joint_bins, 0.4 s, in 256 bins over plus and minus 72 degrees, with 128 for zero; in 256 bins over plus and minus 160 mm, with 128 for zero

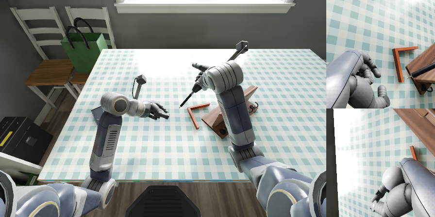R joints 20 41 -37 113 6 -99 153, 578 -146 245, 86 45 -24, 13 -65 -74, 0, tips 15 22 124, 21 27 114, 7 42 76, -10 38 74, -22 37 73. L joints 2 18 -16 111 37 -92 71, 427 -27 126, -21 -87 -45, -82 -10 57, 7, tips 17 -31 106, 18 -63 107, 6 -44 74, -10 -41 65, -21 -39 59. Torso joints 505. Base. Head 0 53. Camera 108 0 598, 60 0 -80, 0 -100 0

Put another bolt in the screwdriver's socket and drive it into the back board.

152 120 132 137 151 141 91 0 128 128 128 128 128 128 128 128 128 128 128 128 128 128 128 144 131 133 125 129 112 96 12 128 126 127 128 130 127 128 128 127 128 129 128 128 128 128 128 128 128 128 128 128
